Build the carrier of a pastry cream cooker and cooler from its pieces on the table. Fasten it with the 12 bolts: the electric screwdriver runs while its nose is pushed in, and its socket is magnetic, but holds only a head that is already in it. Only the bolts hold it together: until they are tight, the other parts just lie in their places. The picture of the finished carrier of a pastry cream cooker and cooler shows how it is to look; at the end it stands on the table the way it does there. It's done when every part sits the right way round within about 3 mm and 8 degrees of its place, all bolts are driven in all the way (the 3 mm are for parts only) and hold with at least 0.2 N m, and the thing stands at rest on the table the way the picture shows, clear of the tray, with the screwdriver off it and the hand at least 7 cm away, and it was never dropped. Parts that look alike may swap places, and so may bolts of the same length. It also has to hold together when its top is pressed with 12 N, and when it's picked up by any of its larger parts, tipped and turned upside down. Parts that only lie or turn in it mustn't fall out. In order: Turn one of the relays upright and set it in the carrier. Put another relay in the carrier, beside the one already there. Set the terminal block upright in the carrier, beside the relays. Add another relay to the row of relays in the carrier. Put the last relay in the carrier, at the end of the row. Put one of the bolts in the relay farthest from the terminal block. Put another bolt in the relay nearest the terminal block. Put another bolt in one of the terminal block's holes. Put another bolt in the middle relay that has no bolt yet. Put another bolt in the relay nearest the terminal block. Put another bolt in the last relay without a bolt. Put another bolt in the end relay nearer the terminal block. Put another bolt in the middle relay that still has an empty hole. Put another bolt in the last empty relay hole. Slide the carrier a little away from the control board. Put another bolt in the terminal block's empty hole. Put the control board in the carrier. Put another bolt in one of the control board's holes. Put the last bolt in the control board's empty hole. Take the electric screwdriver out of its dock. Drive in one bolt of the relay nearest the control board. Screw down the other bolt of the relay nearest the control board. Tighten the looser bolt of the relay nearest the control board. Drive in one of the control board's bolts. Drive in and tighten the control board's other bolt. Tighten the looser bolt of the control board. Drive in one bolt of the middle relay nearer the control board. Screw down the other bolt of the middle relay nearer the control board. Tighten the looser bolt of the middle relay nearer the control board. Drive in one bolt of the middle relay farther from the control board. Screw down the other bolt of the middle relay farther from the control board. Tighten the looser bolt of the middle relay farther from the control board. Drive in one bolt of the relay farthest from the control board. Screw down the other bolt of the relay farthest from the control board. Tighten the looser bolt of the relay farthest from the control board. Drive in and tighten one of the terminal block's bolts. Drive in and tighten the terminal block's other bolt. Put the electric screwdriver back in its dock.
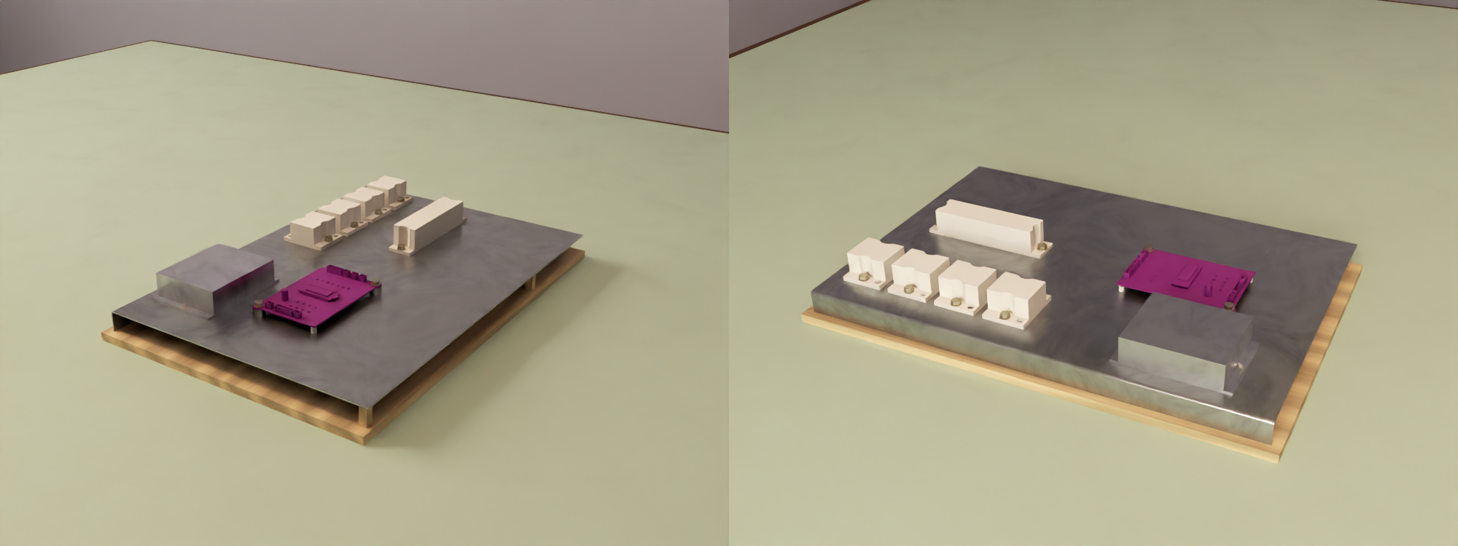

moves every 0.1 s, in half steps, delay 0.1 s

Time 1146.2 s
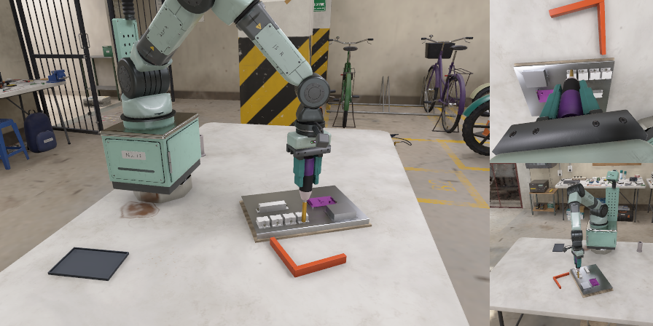C522 R532593443499600500405499468033e473478450

hold
hold
hold
hold
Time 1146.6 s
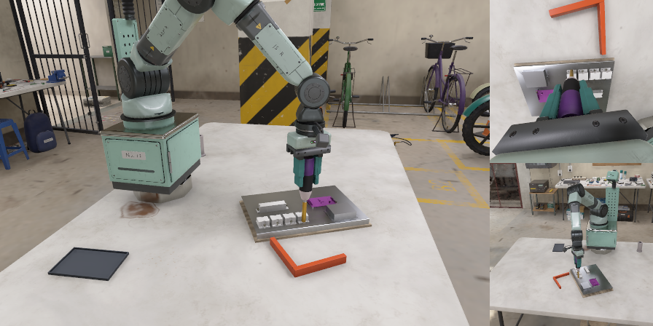C522 R532593443499600500405499468033e473478450

hold
hold
hold
hold
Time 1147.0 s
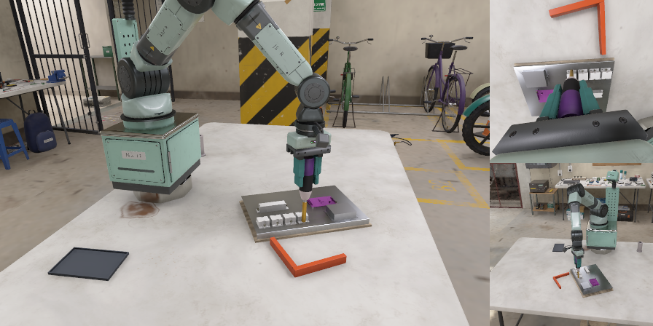C522 R532593443499600500405499468033e473478450

hold
hold
hold
hold
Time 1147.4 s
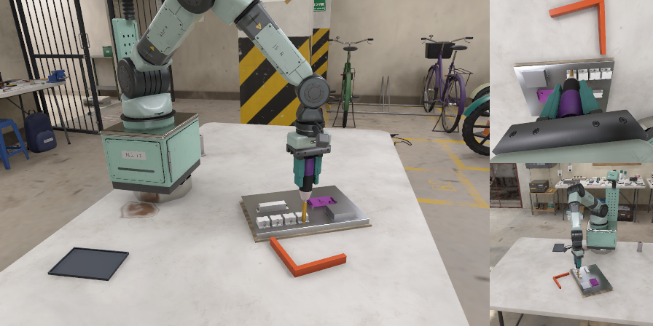C522 R532593443499600500405499468033e473478450

hold
hold
hold
hold
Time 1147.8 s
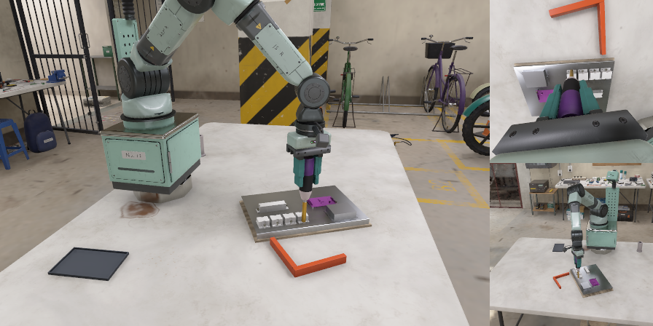C522 R532593443499600500405499468033e473478450

hold
hold
hold
hold
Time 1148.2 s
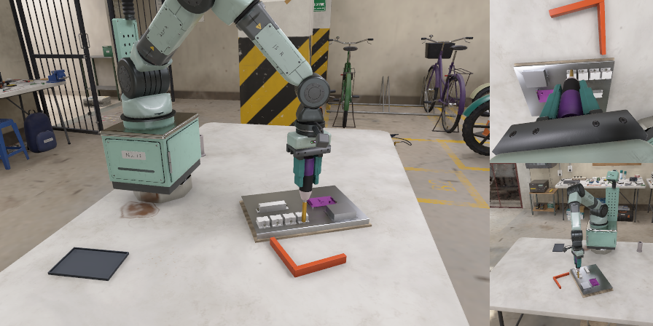C522 R532593443499600500405499468033e473478450

hold
hold
hold
hold
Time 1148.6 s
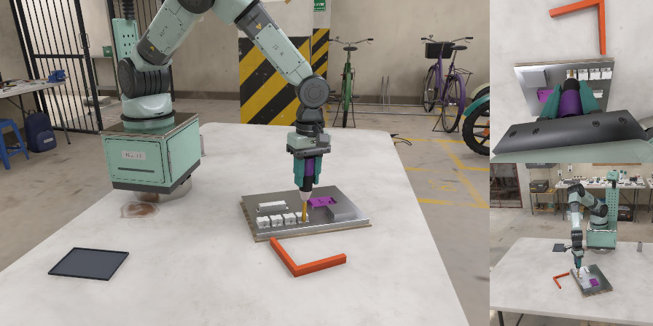C522 R532593443499600500405499468033e473478450

hold
hold
hold
hold
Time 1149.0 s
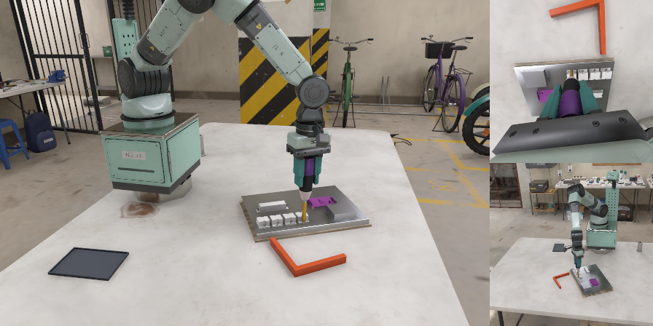C522 R532593443499600500405499468033e473478450

hold
hold
hold
hold
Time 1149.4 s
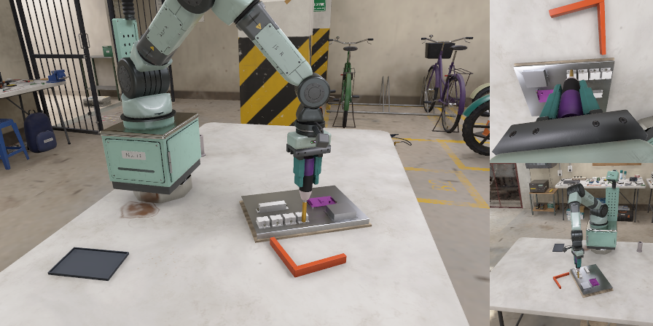C522 R532593443499600500405499468033e473478450

R500502500
R500496500
R500486500
R500480500
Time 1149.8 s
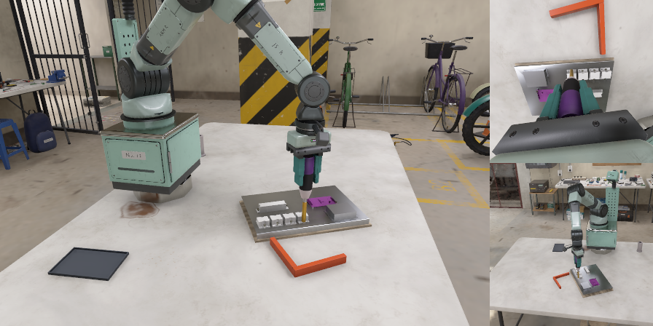C522 R532592443499600500405499468033e473478450

R500474500
R500478500
R499484502500502500500
R499492504500506500500
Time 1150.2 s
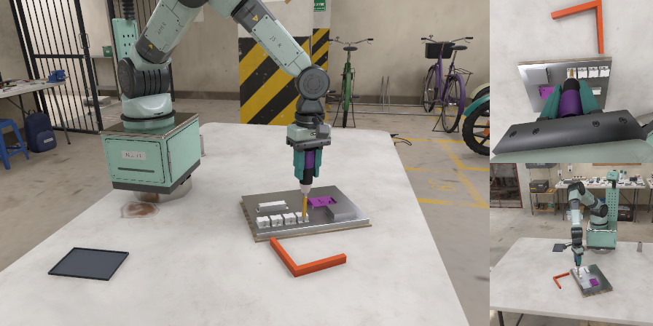C522 R532588443500600500405500468033e471475451

R499496508500512500500
R500498511500516500500
R498498516500522500500
R496498520500530500500
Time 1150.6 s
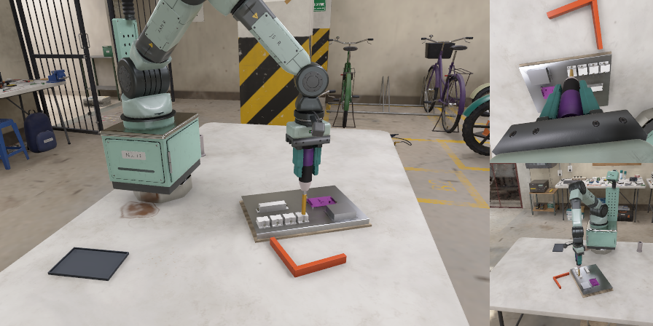C522 R531588445500600500403500478033e471474452

R496498522500534500500
R496498522499532502500
R498498521499528502500
R498498516500524500500
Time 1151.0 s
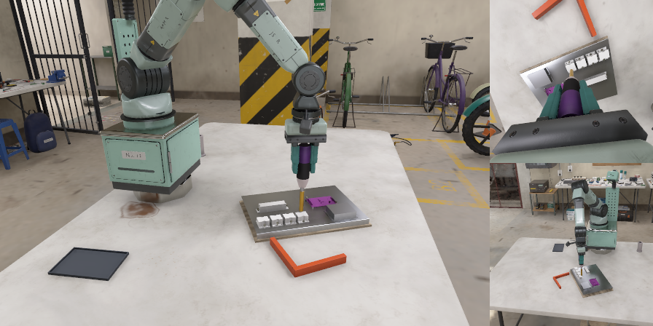C522 R530588450499600500400499501033e473472457

R497498512500520500500
R498498510500514500500
R499498508500510500500
hold
